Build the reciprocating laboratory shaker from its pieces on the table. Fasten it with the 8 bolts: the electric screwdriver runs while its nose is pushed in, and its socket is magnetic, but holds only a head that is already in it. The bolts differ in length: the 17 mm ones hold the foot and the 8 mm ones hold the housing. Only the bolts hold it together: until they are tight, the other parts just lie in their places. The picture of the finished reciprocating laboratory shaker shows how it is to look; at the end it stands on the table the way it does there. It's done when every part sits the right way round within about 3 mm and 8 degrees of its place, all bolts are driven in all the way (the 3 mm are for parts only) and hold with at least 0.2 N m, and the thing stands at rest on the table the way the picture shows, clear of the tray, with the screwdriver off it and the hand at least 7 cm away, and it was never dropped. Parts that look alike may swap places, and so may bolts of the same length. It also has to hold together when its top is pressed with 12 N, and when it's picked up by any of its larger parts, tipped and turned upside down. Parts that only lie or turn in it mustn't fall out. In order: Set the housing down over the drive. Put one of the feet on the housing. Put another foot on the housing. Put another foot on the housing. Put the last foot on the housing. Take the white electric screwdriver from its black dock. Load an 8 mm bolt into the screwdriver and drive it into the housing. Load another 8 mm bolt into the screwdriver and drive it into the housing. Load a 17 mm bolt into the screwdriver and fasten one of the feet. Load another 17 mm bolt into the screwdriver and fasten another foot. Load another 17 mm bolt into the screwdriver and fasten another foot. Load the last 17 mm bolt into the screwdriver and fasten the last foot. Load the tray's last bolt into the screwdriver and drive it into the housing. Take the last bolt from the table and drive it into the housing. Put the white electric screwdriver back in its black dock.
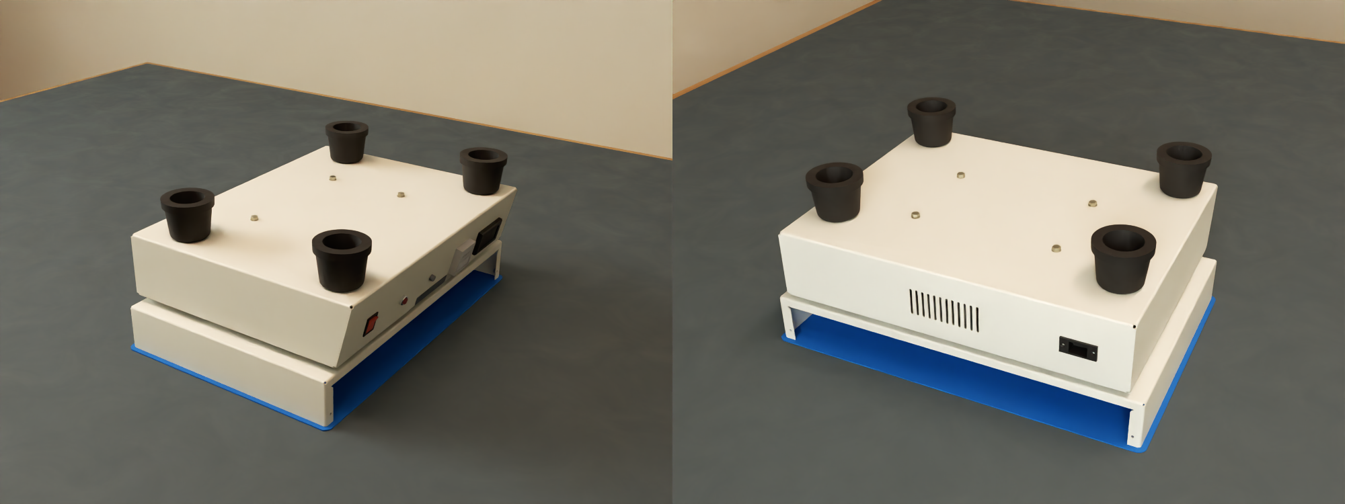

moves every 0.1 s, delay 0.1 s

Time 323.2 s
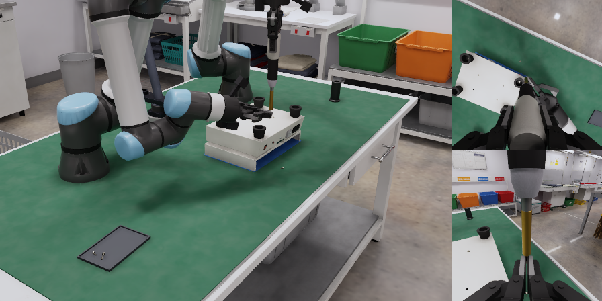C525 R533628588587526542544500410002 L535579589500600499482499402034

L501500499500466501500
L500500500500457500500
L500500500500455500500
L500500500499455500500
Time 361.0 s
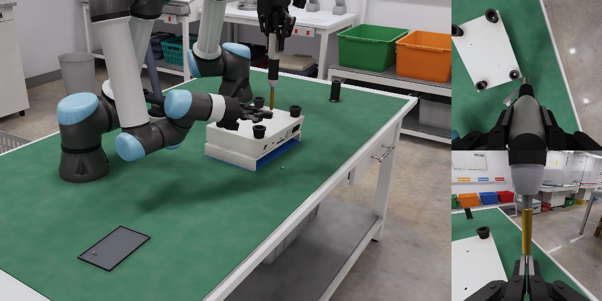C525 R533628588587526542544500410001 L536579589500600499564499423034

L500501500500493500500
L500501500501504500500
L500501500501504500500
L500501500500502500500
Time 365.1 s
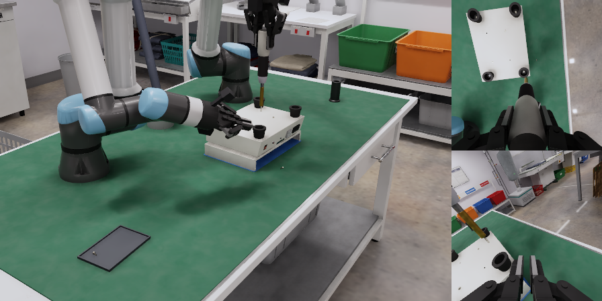C525 R516630569584537540523543413008 L527579597501600499571499430034

R479508467520516522500 L462510532500513500500
R480508467520518522500 L463512532501512500500
R481508467520519521500 L465512530501511500500
R480509467519519521500 L471512525500509500500
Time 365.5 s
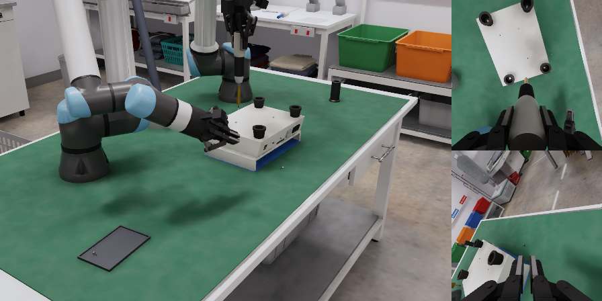C525 R507634554579551535485571431008 L510584611501600499556499417034

R480509467519520520500 L479512519500507500500
R480509467518521519500 L487511511500505500500
R480509466517522519500 L494509505
R480509466517523519500 L498505501
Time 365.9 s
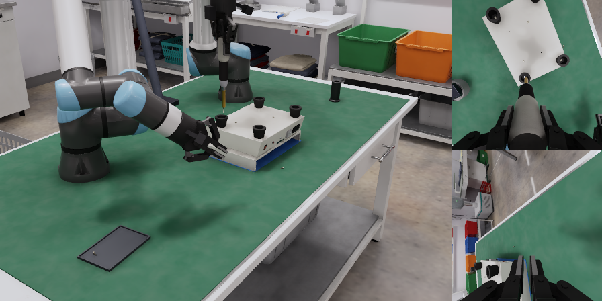C525 R499638540572563530448577464008 L500590619501600499547498412034

R480509467517524518500 L500501500
R478509469516525517500 L500499500
R476509473515525517500
R472509475514526516500
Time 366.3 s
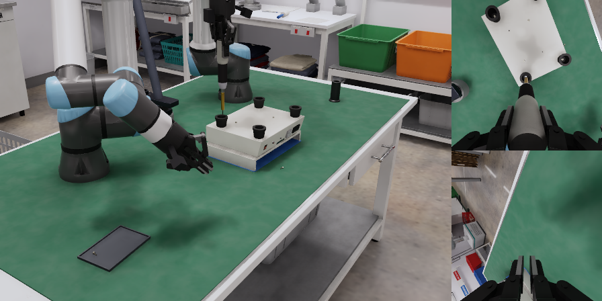C525 R490642526563574524423564506008 L500591620501600499546498411034

R468509477513527516500
R466510478512528516500
R467509479511529515500
R467509479511529514500
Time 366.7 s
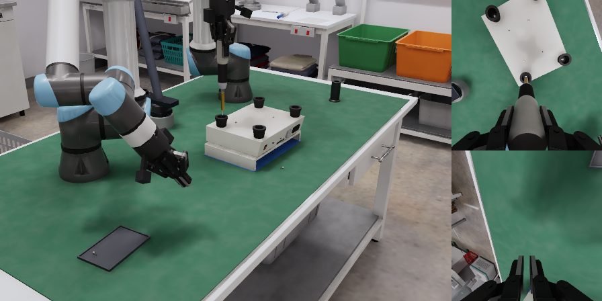C525 R476646516553583517422539549008 L500591620501600499546498411034

R468509479510529513500
R468508479509530513500
R468507479508531512500
R468507478507531512500
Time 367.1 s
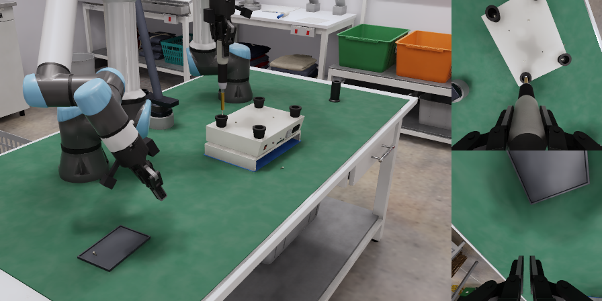C525 R462650508542590510447515584008 L500591620501600499546498411034

R467508478506531511500
R466508478505532511500
R467507479504532510500
R467507479502532509500
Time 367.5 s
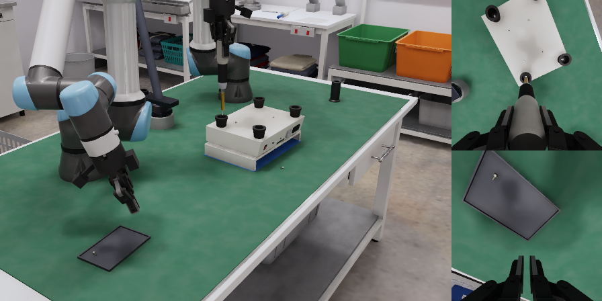C525 R448653498530595503490499600008 L500591620501600499546498411034

R467507479501533509500
R469507481501531508500
R472506482500528506500
R479505485499522505500
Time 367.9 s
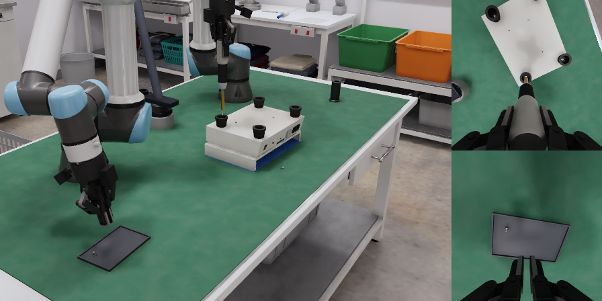C525 R433656490518598496538497593008 L500591620501600499546498411034

R485503490499515504500
R492501494499508502500
R497500497
hold
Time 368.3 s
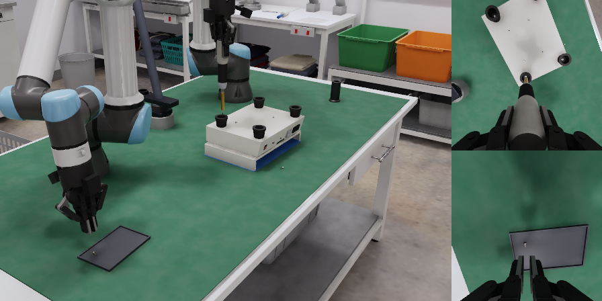C525 R427658485511599492559500581008 L500591620501600499546498411034

hold
R500500500
hold
hold
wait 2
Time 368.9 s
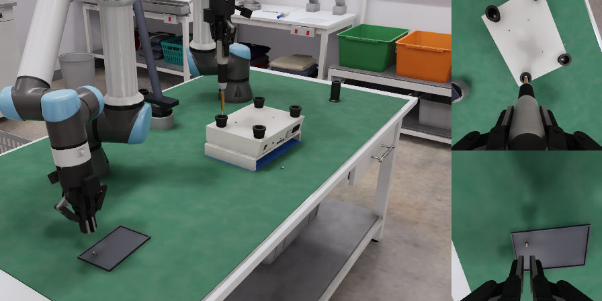C525 R426658485511599492559500581008 L500591620501600499546498411034

hold
hold
hold
hold
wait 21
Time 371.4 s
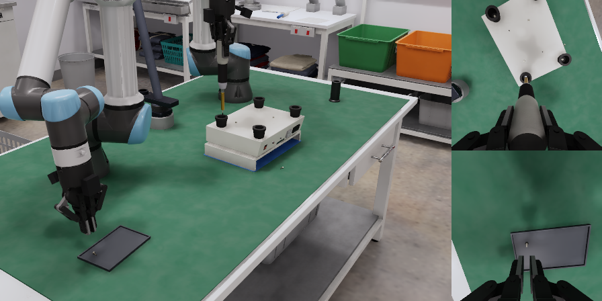C525 R426658485511599492559500581008 L500591620501600499546498411034

R501501500 L500500500
R502506499500501500500 L498502500
R504513498500502500500 L497505500
R505520496500502500500 L497510500
R506523494500502500500 L498512500
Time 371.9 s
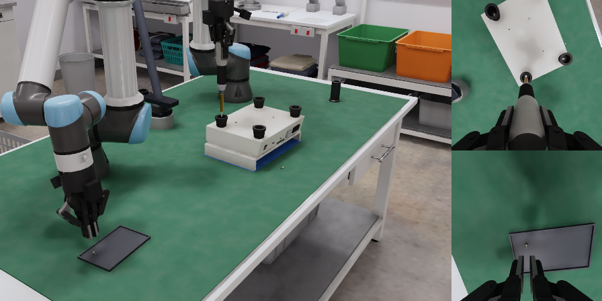C525 R428661484511599492560500580008 L499593620501600499546498411034

R507522494 L499509500
R506518496 L500506500
R504513498
R501508499
